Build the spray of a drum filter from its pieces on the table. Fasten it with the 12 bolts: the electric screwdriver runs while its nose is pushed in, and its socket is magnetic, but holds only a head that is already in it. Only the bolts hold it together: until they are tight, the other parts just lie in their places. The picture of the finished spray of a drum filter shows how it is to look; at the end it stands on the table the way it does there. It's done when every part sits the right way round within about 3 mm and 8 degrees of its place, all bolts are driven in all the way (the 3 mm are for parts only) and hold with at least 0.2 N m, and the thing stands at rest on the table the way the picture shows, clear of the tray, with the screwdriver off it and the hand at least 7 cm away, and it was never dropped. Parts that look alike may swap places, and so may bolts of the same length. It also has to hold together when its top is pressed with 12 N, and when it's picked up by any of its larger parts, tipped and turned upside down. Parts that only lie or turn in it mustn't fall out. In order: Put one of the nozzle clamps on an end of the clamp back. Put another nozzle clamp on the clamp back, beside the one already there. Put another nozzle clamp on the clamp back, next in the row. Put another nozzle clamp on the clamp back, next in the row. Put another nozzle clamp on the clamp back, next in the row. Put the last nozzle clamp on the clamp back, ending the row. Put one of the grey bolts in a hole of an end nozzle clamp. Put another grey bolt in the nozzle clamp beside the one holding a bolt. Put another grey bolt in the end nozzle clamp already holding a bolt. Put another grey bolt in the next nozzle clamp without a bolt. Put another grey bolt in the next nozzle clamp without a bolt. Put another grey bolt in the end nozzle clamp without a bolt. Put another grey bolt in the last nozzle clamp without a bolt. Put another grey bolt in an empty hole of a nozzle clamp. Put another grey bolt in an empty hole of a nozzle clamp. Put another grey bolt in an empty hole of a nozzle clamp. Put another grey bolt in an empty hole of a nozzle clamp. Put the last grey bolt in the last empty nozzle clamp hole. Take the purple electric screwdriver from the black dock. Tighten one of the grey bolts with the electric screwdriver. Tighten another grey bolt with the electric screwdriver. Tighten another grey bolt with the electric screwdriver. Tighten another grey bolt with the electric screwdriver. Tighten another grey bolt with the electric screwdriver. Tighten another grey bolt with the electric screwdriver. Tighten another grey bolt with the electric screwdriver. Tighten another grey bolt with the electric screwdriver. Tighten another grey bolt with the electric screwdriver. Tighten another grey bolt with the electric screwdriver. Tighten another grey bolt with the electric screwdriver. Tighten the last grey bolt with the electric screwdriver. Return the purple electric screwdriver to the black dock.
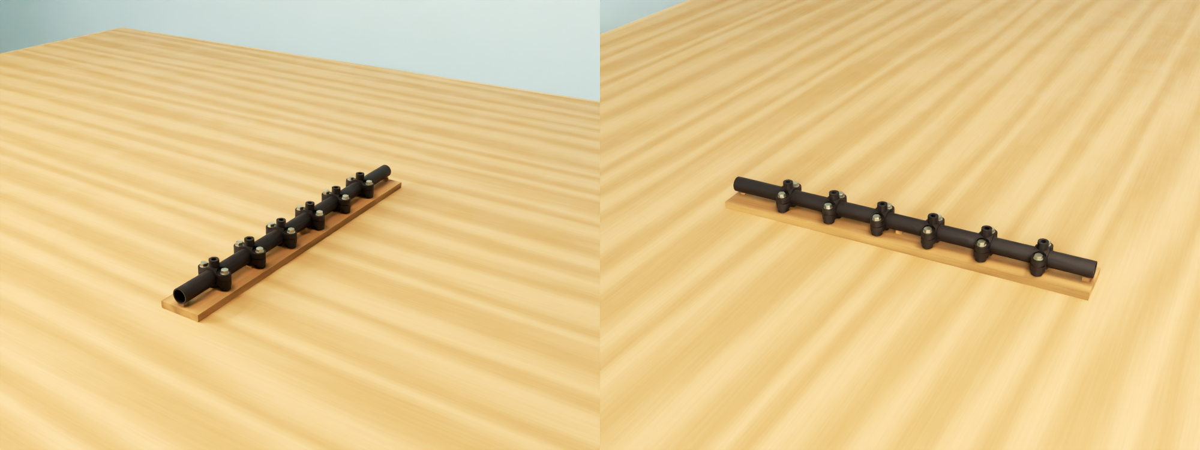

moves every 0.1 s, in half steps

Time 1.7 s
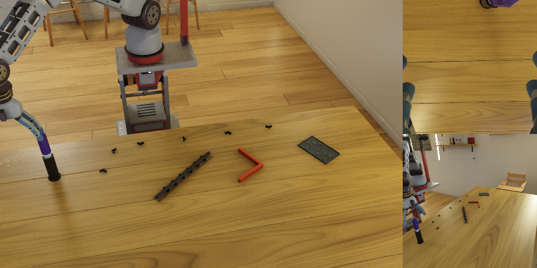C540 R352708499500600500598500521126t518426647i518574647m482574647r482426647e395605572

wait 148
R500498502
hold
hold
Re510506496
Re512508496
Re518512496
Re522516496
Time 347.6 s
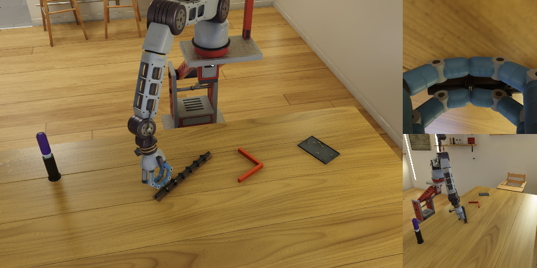C540 R464773508521596483564500577000t518494630i518505630m482507630r482493630e473636570

hold
hold
hold
hold
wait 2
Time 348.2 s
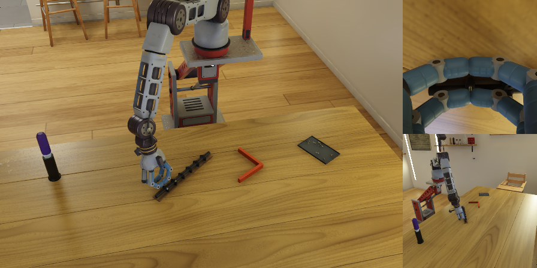C540 R464773508520596483564500577000t518494630i518505630m482507630r482493630e473636570

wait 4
R500500500500498500500
hold
R500500498500504500500
hold
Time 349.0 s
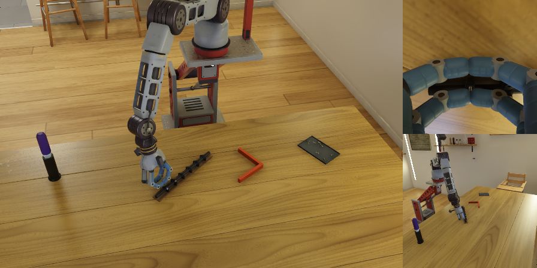C540 R464773508520596483564500576000t518494630i518505630m482507630r482493630e473636570

R502502500500498500500
hold
R500502500500502500500
hold
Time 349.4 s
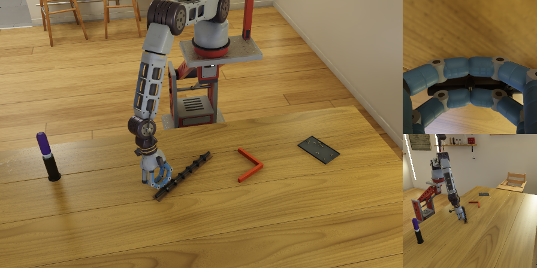C540 R464773508520596483564500576000t518494630i518505630m482507630r482493630e473636570

R500500500500500500500
R500500500500494500500
R500500500500496500500
R500500500500502500500
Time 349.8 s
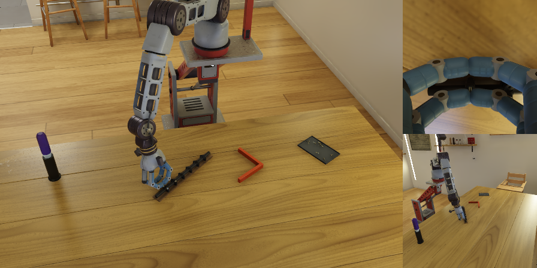C540 R464773508521596483563500577000t518494630i518505630m482507630r482493630e473637570

R502500500
hold
R500502500
hold
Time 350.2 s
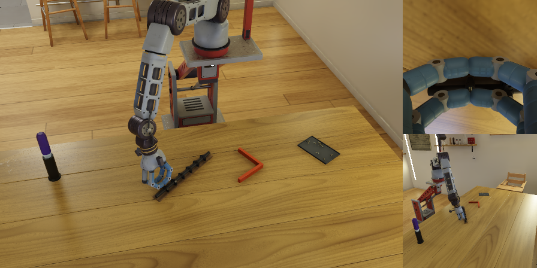C540 R464773508520596483565500576000t518494630i518505630m482507630r482493630e473636570

R500502500
R500502500
hold
R500502500
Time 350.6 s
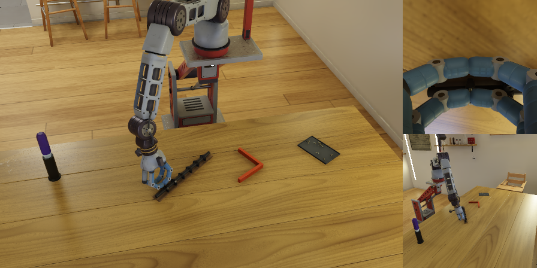C540 R464774508520596483565500576000t518494630i518505630m482507630r482493630e473637570

hold
hold
hold
hold
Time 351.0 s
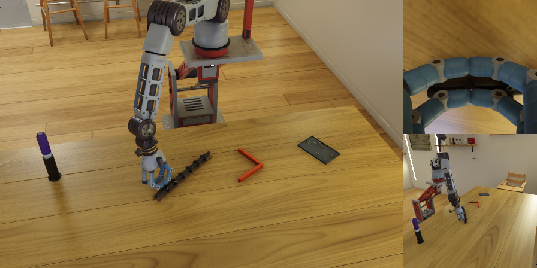C540 R464774508520596483565500576000t518494630i518505630m482507630r482493630e473637570

hold
hold
hold
hold
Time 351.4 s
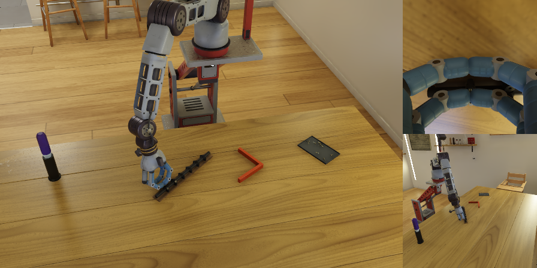C540 R464774508520596483565500576000t518494630i518505630m482507630r482493630e473637570

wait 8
Rt500513490i500480484m500479484r500521484
Rt500507495i500489492m500488492r500512492
Rt500499499i500501498m500499498r500501498
Rt500496500i500505500m500503500r500497500
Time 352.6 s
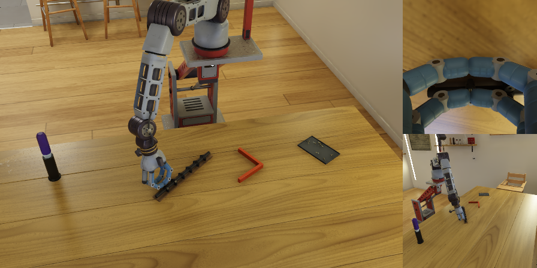C540 R464774508520596483565500576000t518493629i518506629m482507630r482493630e473637570

Rt500496501i500505501m500504500r500496500
Rm500504501
Rt500497501i500504501m500504501r500497501
hold
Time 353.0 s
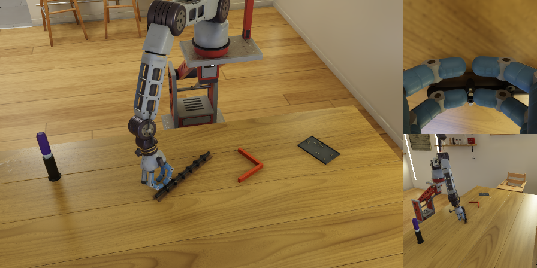C540 R464774508520596483565500576006t518489630i518511631m482511631r482489630e473637570

Rt500497500i500504500m500503500r500497500
hold
hold
Rt500499500
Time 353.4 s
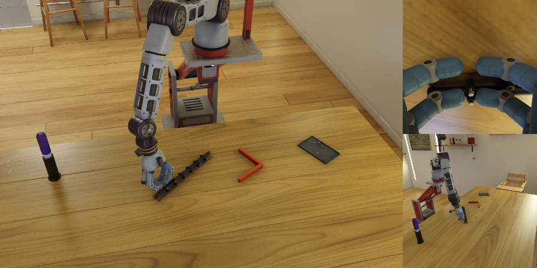C540 R464774508520596483565500576011t518486630i518514631m482514630r482487630e473637570

hold
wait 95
R500496500
R500490502
R510482504498500502500
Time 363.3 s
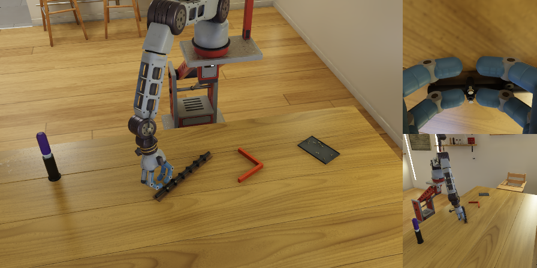C540 R464773508520596483565500576012t518486630i518514631m482514630r482486630e473636570

R524474506496498502500
R548468513494498504500
R566468521492496506500
R587470532492490512500
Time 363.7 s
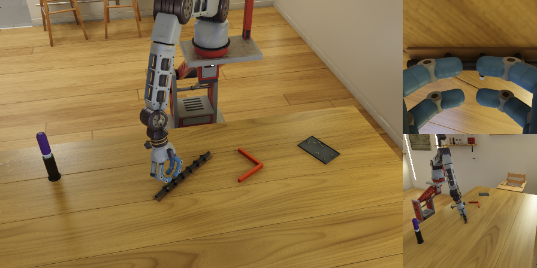C540 R474767511517596478563506578012t518486630i518514631m482514630r482486630e479627571

R595474538492486518500
R603480542494478524500
R601484542493472528500
R581490532496474524500
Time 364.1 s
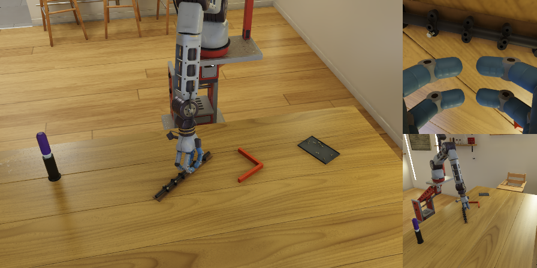C540 R494763519505597475547520586012t518486630i518514631m482514630r482486630e495616572

R550494519498482516500
R526500508498490510500
R520498506498492506500
R520498508500492506500
